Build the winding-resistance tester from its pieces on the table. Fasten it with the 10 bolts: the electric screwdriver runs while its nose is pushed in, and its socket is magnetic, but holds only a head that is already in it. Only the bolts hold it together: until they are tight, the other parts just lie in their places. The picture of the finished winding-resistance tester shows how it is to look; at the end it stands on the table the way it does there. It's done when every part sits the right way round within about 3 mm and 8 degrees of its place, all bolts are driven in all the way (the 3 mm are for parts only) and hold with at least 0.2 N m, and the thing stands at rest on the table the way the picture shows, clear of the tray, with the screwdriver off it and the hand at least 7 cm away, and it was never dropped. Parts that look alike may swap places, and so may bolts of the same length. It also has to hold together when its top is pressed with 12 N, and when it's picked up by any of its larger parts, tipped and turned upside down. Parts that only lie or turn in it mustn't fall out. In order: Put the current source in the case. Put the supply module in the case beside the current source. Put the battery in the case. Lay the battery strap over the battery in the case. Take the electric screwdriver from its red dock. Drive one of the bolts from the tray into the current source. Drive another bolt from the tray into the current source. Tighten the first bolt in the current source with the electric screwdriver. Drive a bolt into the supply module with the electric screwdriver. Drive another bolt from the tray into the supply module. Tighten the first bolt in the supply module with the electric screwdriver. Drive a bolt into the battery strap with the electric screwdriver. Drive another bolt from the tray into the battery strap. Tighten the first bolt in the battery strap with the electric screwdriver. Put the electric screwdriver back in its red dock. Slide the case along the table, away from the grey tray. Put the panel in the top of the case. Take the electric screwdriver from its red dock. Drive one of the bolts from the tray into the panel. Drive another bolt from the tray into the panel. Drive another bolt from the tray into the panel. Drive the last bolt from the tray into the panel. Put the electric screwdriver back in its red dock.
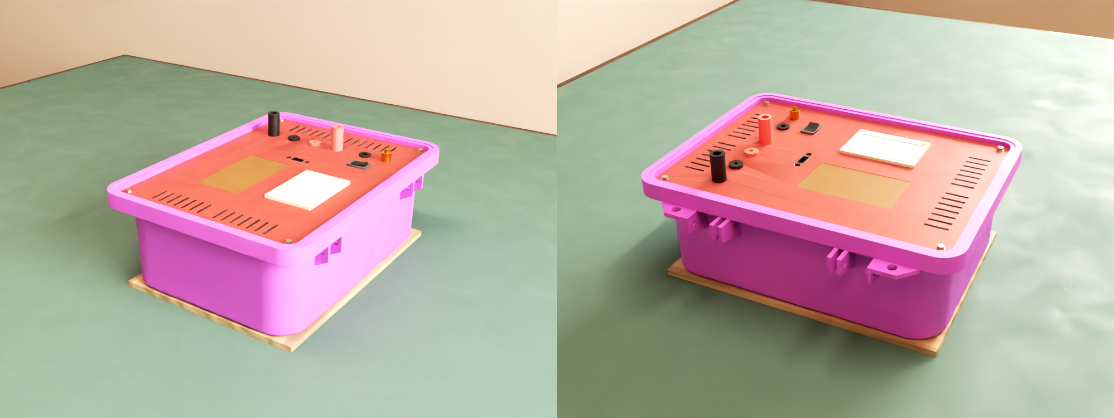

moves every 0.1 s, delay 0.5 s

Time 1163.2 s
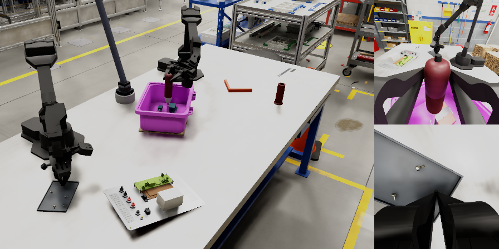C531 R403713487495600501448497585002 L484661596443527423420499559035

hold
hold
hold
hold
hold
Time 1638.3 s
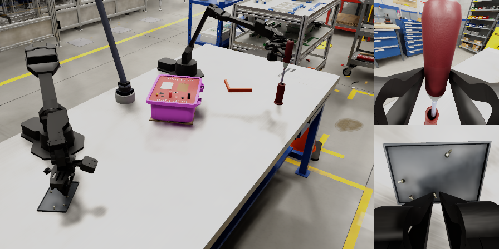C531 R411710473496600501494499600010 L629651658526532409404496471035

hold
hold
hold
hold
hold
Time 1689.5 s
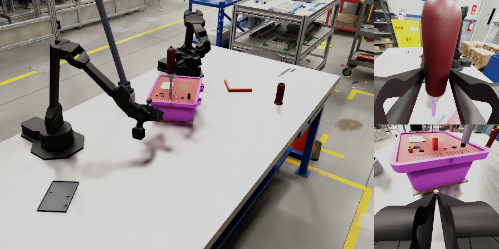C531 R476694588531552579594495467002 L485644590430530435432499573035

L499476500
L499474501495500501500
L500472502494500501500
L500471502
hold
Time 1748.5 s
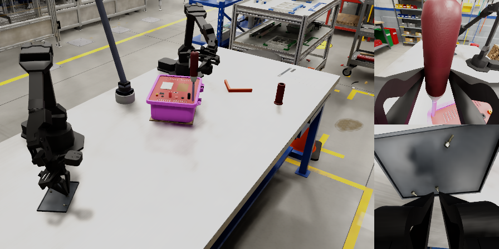C531 R413710473531595499502500600008 L512648597460533415409499542035

hold
hold
hold
hold
hold
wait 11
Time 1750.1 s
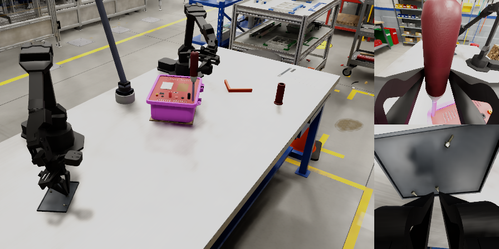C531 R413710473531595499502500600008 L512648597460533415409499542035

hold
hold
hold
hold
hold
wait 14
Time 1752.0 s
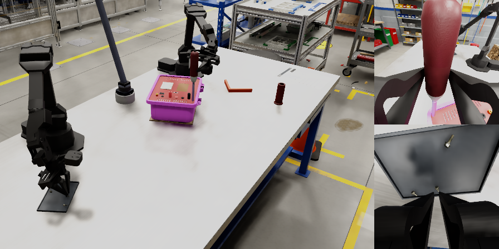C531 R413710473531595499502500600008 L512648597460533415409499542035

hold
hold
hold
hold
hold
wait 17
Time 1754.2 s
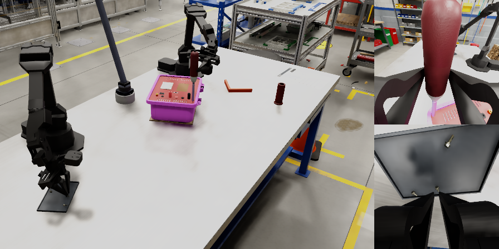C531 R413710473531595499502500600008 L512648597460534415409499542035

hold
hold
hold
hold
L499482501
L497484501
L495485501
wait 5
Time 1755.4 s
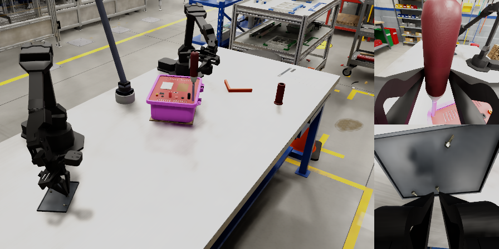C531 R413710473531595499502500600008 L513649597460533415409499542035

hold
hold
hold
L498480502
L499479502
hold
L500479502
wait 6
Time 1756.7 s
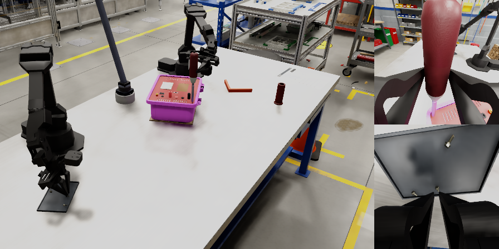C531 R413710473531595499502500600008 L512649597460534415409499542035

hold
L500479501
L498480502
hold
hold
L498480503
hold
L498480501
L498480500
L498481499
hold
L498483500
L498486502
L498487502
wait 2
L500483502
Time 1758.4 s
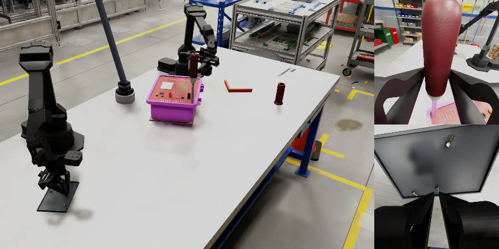C531 R413710473531595499502500600008 L512650597460534415409499542035

L500484501
L499484501
L498484501
hold
hold
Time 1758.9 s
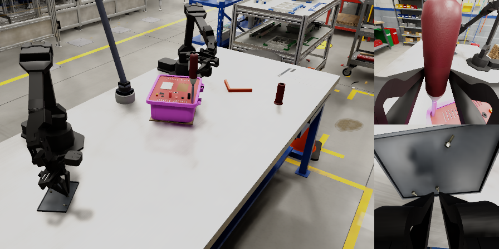C531 R413710473531595499502500600008 L512651597460533415409499542035

hold
hold
hold
hold
hold
hold
L498484501
L499486501
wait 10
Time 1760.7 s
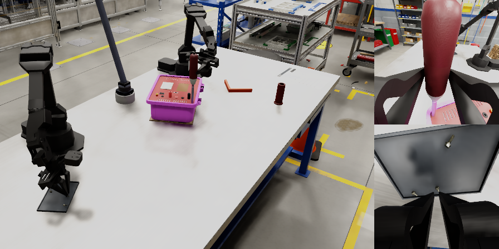C531 R413710473531595499502500600008 L512651597460533414409499542035

hold
hold
hold
hold
hold
hold
hold
hold
hold
hold
L499485500
hold
hold
L499484500
L500485500
L500485501
L500486502
hold
L501487503
L501487504
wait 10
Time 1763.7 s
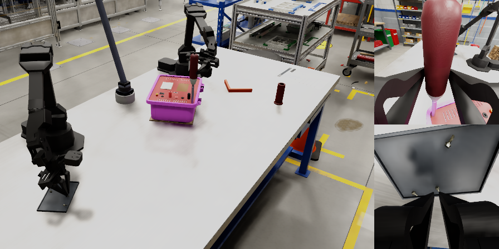C531 R413710473531595499502500600008 L512651597460532414409499542035

hold
hold
hold
hold
hold
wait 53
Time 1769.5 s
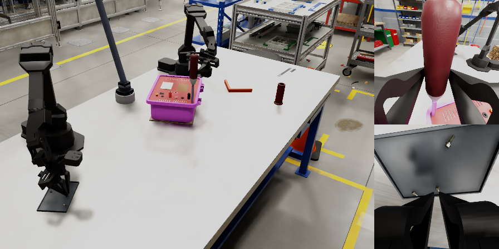C531 R413710473531595499502500600008 L512651597460532414409499542035

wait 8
L500488502
L500489502
L500490502
L500491502
hold
hold
hold
hold
hold
hold
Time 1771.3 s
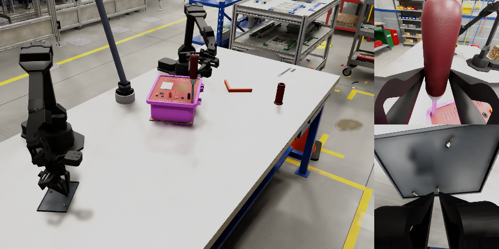C531 R413710473531595499502500600008 L512651597460532414409499542035

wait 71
L499490501
L498490501
L497490500
L496490499
hold
hold
hold
hold
hold
hold
hold
hold
hold
hold
hold
hold
hold
hold
hold
hold
hold
hold
hold
hold
hold
hold
hold
hold
hold
hold
hold
hold
hold
hold
hold
hold
hold
hold
hold
hold
hold
hold
hold
hold
hold
hold
hold
hold
hold
hold
hold
hold
hold
hold
hold
hold
hold
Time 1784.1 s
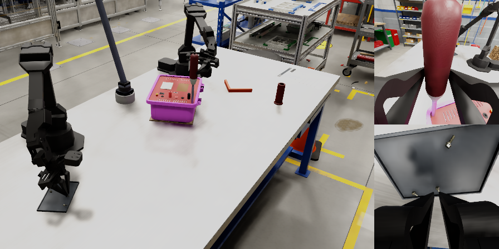C531 R413710473531595499502500600008 L512651597460532414409499541035

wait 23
L497491500
L498492501
L499493501
L499494501
L500495502
hold
hold
hold
hold
hold
hold
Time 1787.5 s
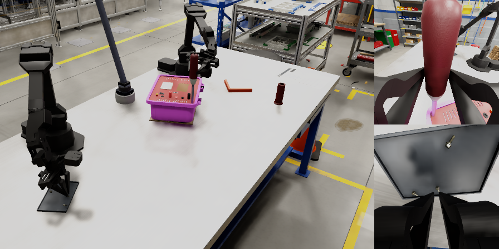C531 R413710473531595499502500600008 L512652598460531414409499542035

hold
hold
hold
hold
hold
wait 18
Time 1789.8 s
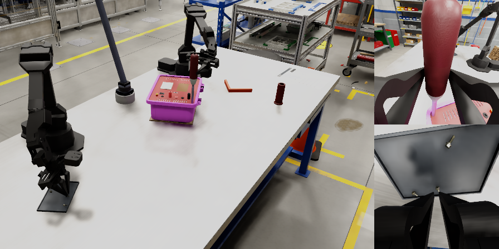C531 R413710473531595499502500600008 L512652598460531414409499542035

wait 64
L499495501
hold
hold
hold
L498496502
hold
hold
hold
hold
L498496502
hold
hold
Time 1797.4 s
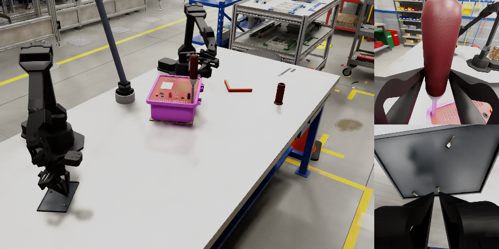C531 R413710473531595499502500600008 L512652598460531414409499542035

hold
hold
hold
hold
hold
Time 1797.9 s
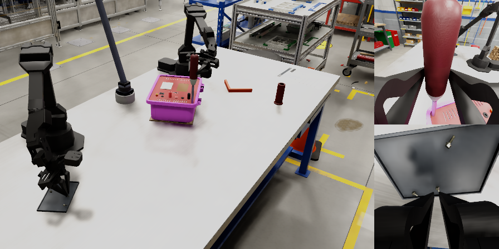C531 R413710473531595499502500600008 L512652598460531414409499542035

hold
hold
hold
hold
hold
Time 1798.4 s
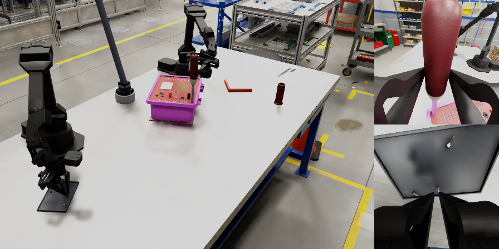C531 R413710473531595499502500600008 L512652598460531414409499542035

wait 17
L498496502
L498497502
L498498502
L498498502
L498498502
L498498502
hold
hold
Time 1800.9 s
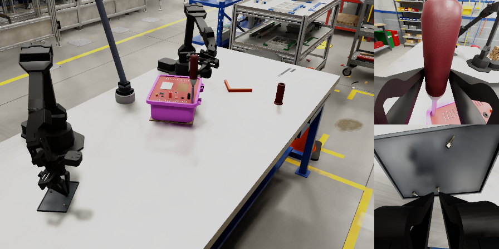C531 R413710473531595499502500600008 L512652598460531414409499542035

hold
hold
hold
hold
hold
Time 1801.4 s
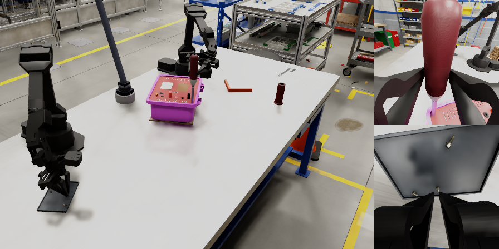C531 R413710473531595499502500600008 L512653598460531413409499542035

hold
hold
hold
hold
L498496501
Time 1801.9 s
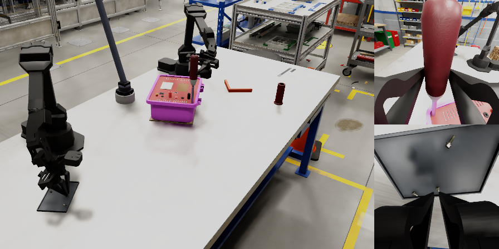C531 R413710473531595499502500600008 L512653598460531413409499542035

L497493499
L497489497
L497485495
L497484494
hold
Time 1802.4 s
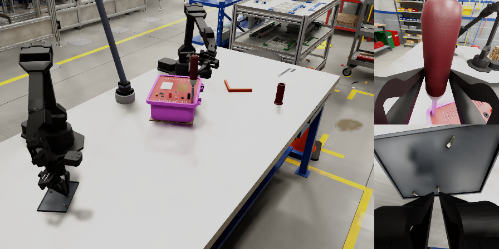C531 R413710473531595499502500600008 L512653598460530413409499541035

hold
hold
hold
hold
hold
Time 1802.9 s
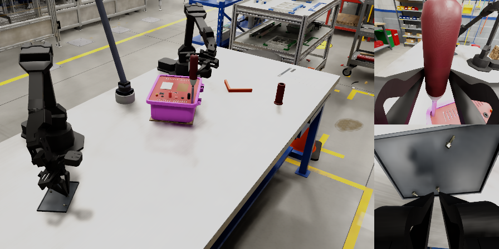C531 R413710473531595499502500600008 L512652597461532414409499541035

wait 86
R502496497 L498484498
R503500499 L498480500496500500500
R505503502 L499477502495500500500
R505504503
hold
hold
hold
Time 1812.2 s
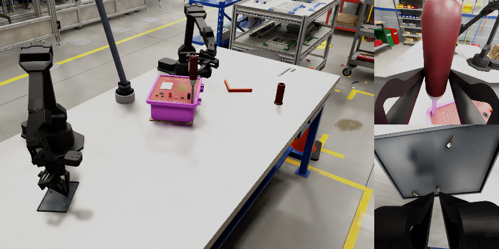C531 R413710473531595499502500600008 L512652597460533414409499542035

hold
hold
hold
hold
R502499500
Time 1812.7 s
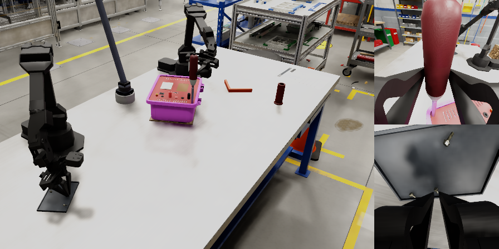C531 R414711473531595498502501600008 L512652597460533414409499542035

R501502500
R500504500
R500504500
hold
hold
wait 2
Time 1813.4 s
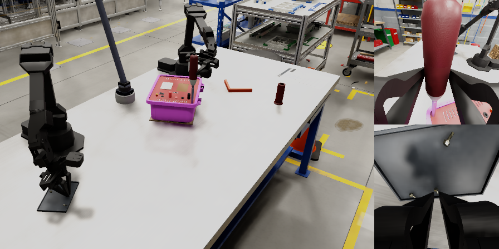C531 R414712473531595498502501600008 L512652597460533414409499542035

hold
hold
hold
R500500499500500499492
hold
hold
R499500498499501500500
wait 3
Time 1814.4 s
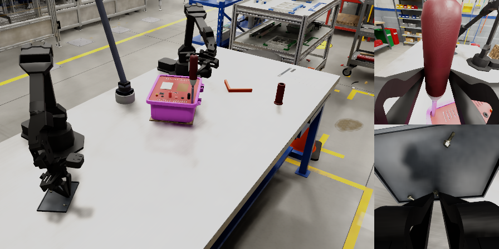C531 R414713474531595499502501600006 L512652597460533414409499542035

hold
hold
hold
hold
hold
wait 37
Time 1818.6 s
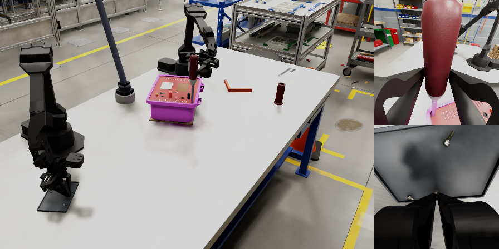C531 R414713474531595499502501600002 L512652597460533414409499542035

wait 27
R499498498 L499476502
R502492496498500499500 L499470502494500500500
R505485495498501499500 L498463503493500499500
R511480497499503497500 L499459503492500499500
R518475502501507496500 L498454503
R528476513505512495500 L496448503491501500500
R536479526511516494500 L491442501491502500500
R544483536515519493500 L480441497491506501500
R548486544519522493500 L468449492492510500500
R549487548521523493500 L451456489492516500500
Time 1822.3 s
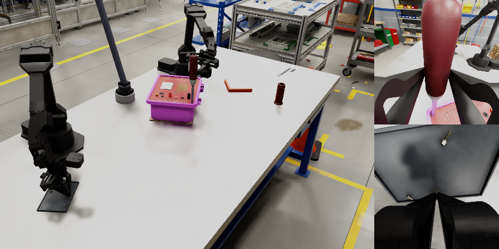C531 R414712474532595499503500600002 L512652597460533414409499542035

R549486550522522494500 L438466486493521500500
R546486553522521495500 L431476484494523500500
R543486555523521497500 L429481484495524501500
R541487557523519498500 L434487487495522501500
R539488558524518500500 L442493490496520502500
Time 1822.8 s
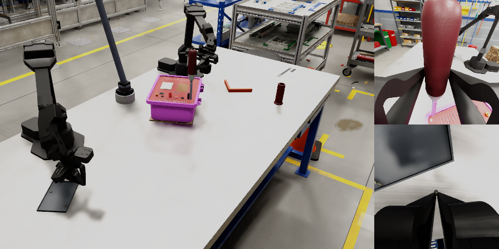C531 R427707483539592507526482595002 L509645596457531415411499545035

R539488557525517502500 L456494493496516502500
R539488557526516504500 L469493495496511502500
R536488558526515505500
R533489560526514507500 L491481499495503501500
R530488562526513509500
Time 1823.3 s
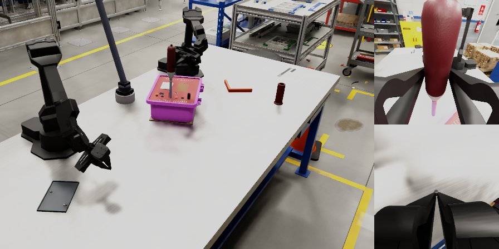C531 R445704503548585522551453572002 L485643591434529430427500569035

R527488564526512511500 L497476500494501501500
R525488565526511512500 L498474501
R525487564525511513500 L499472502494500501500
R524487565525510514500
R522487567524510515500
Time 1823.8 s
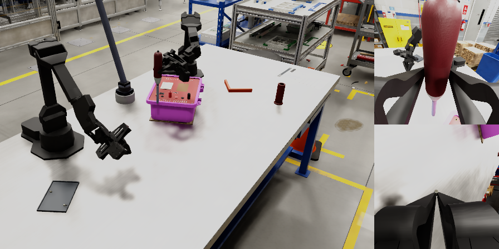C531 R459701525550577540567436538002 L473649590425529441438498578035

R519487568524509517500
R516486568524509519500
R514486569523508520500
R512485569522507521500
R511484566520506520500
